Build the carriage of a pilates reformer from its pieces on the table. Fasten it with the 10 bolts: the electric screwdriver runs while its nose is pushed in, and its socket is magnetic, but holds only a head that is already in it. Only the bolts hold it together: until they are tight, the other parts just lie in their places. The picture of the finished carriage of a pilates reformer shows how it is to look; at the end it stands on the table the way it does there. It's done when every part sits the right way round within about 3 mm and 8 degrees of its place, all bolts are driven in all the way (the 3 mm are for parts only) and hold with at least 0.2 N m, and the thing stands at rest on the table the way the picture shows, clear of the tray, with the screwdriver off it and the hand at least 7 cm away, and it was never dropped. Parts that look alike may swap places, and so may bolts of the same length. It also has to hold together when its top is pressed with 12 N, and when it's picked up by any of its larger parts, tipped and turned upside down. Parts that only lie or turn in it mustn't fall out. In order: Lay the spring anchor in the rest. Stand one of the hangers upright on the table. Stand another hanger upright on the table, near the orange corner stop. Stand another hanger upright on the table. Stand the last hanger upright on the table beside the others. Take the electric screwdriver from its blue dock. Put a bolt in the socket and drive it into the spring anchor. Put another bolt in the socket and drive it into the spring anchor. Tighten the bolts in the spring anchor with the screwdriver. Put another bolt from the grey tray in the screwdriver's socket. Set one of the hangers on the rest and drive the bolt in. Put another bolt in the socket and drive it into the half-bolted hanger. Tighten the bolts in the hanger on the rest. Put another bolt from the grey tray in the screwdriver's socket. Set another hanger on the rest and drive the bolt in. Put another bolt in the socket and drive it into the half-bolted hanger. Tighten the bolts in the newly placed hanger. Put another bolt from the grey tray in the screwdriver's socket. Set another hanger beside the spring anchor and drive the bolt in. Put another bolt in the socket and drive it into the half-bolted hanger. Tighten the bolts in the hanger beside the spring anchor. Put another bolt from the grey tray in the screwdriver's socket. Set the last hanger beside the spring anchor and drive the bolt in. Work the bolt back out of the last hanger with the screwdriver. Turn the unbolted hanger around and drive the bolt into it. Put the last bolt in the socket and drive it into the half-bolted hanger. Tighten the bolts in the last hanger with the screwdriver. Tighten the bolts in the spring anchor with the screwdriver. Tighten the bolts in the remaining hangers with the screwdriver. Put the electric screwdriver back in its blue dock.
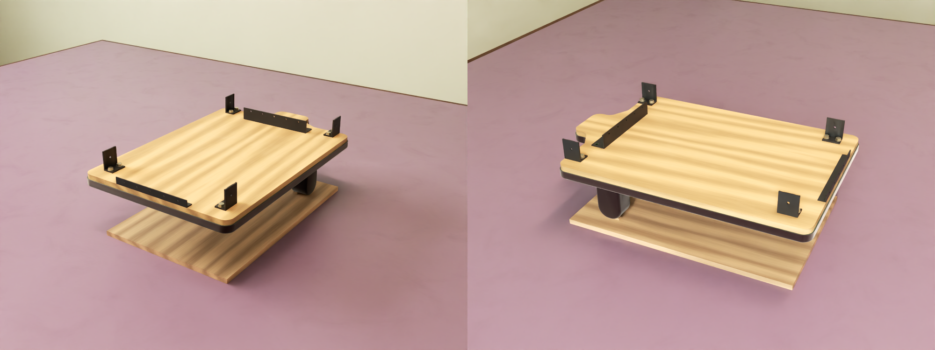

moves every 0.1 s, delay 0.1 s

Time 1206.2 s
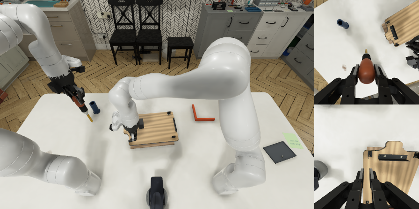C550 R476664334501600499484501599013e537542308 L417618352501600500592499461034e416529273

R550482498500495500500 L553508485
R552481499500495499500 L553509484
R553480498500494499500 L553509483
R551480497500494499500 L553509482
R550480497499494499500 L552510483
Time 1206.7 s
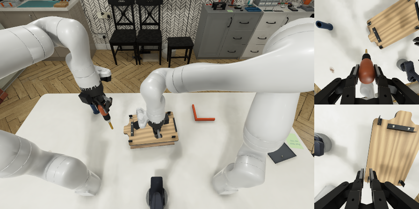C550 R503654333501600500474500596013e562532301 L445623343500600500592500461034e414529272

R551480498499494499500 L550512485
R551481499500494500500 L537515489
R551482498500494499496 L518518494
R551483498500494499500 L504514499
R551483497500495499500 L500506500
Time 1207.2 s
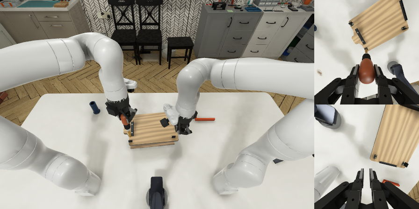C550 R530644331501600500463500593013e585528287 L466631336500600500592500461034e415529281

R552485497500495499506e535505471
R552488497500494499500 L499499501
R553492497499494499500
R553495498499494499500
R553499498500494499500
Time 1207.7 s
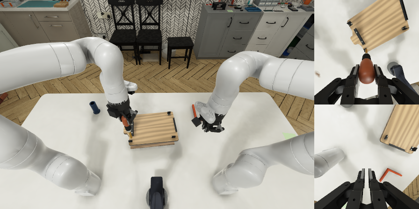C550 R558637329500600500453500588008e604532270 L466632337501600500592499460034e415529281

R554503497500494498500
R554508497500494498500
R553512498500494499500
R552515500500494499500e514508488
R552518501500495499500
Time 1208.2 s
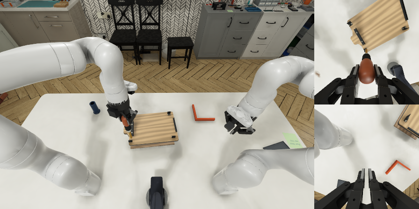C550 R586639327500600500443500582008e614537257 L466632337501600500592499461034e415529281

R549521500500495498500
R544522499500495498500
R540521499501496498500
R538519499501496498500
R537518499501496498500
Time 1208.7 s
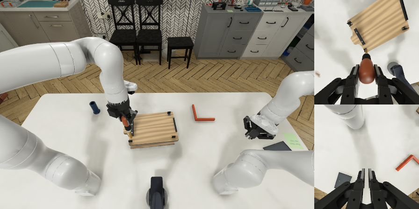C550 R610650326500600499435500576008e620540255 L466632337501600500592499460034e415529281

R536518500500496498500
R535517501500497499500
R535516501500497499500
R538519500501496498500
R543523500501495498500
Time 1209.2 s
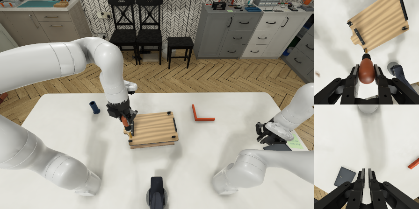C550 R627659326499600499430500572008e630544257 L466632337501600500592499460034e415529281

R548525499500495498500
R550526499500495498500
R550526498500495498500
R551526498500495498500e532528498
R551525498500495498500
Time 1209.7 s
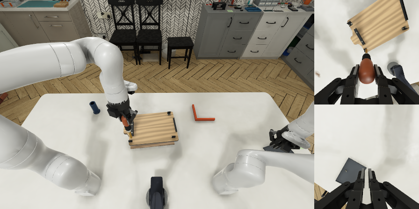C550 R653674324500600500423500564008e649557255 L466632337501600500592499461034e415529281

R550524498500495498500
R547525498500495499500e525528500
R543527499500495499500
R531526500
R516522501
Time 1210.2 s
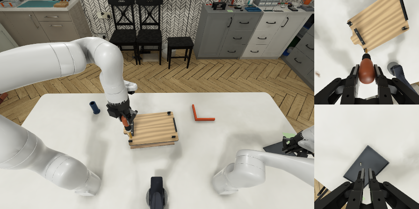C550 R677688323499600500417499556008e664574253 L466632337501600500592499460034e415529281

R506514502500500498500
hold
hold
R501499500
hold
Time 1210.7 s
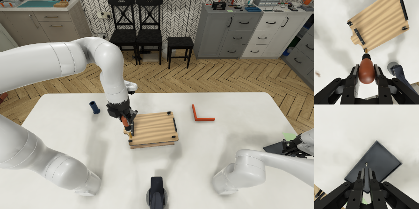C550 R681695323500600500417500555008e668579254 L466632337501600500592499460034e415529281

hold
hold
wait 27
R500504500 L500502500
R499509501 L499507500
R499511501 L499510500
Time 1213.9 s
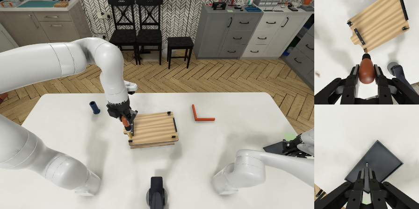C550 R681696323501600500417501555008e668579254 L466633337501600500592499461034e415528281

R500508501 L499509500
R500506500 L500507500
R500504500 L500506499
R500503500 L501503499
R500503500 L500501499
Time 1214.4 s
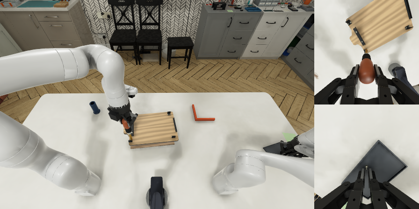C550 R681699323501600500417501555008e670582255 L466638336501600500592499461034e416528283

R500503500 L500501499
hold
L501500499
L501500500
L502500500
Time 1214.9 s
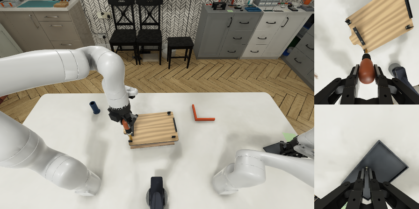C550 R681700323501600500417501555008e670583255 L466638336501600500592499461034e416528283

hold
hold
L500500500
L499500500
L498499500
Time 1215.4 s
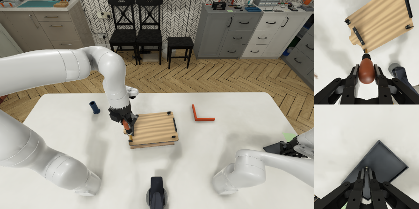C550 R681700323501600500417501555008e670583255 L467639336501600500592499460034e416528283

hold
L500500500
hold
hold
L500500500
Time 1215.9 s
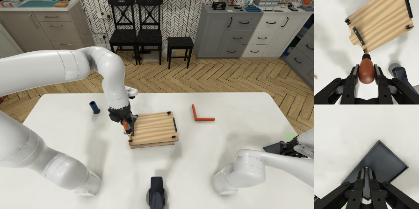C550 R681700323501600500417501555008e670583255 L466639336501600500592499461034e416528283

hold
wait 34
R500500500500500500492
hold
hold
L501500500
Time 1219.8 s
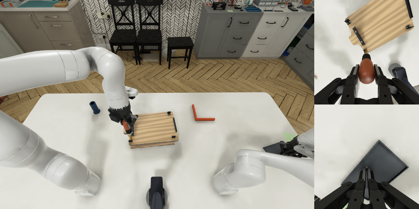C550 R681700323501600500417501555002e670582255 L466639336501600500592499461034e416528283

hold
L500500501
hold
hold
hold
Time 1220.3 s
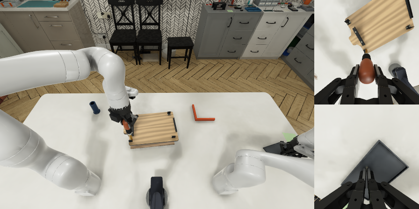C550 R681700323501600500417501555002e670582255 L466639336501600500592499460034e416528283

R500498500 L500499499
R499493500 L501499499
R500490499
R500490500 L501499501
R500493500
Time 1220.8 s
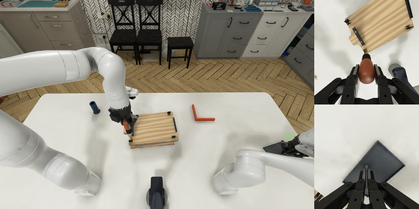C550 R681697323501600500417501555002e669581255 L467639336501600500592499460034e416528283

L499500502
L498500500
L499499499
L500499498
L502499499
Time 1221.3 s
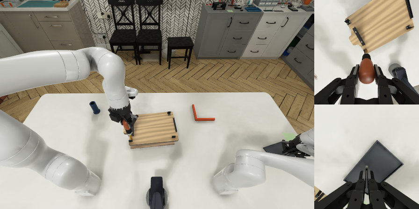C550 R681696323501600500417501555002e669580254 L466640336501600500592499461034e416528283

R500500500 L502499501
L501500502
L499500501
hold
L499500499
